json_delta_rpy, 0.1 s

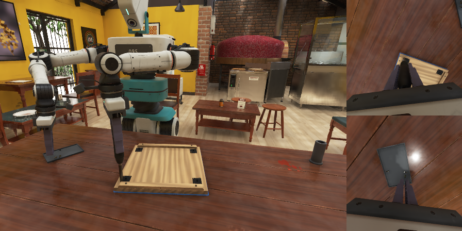R 505 -242 37, 6 -7 -100, 79 61 0, 7. L 586 138 153, -1 2 -100, -77 -64 0, 30. Base. Camera 1078 443 440, -92 -23 -31, -24 97 1

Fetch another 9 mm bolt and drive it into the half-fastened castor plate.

{"right": {"position": {"x": -0.2, "y": 1.3, "z": -2.9}, "grip": 0.07}, "left": {"position": {"x": -1.0, "y": 0.5, "z": 5.6}, "grip": 0.00}}
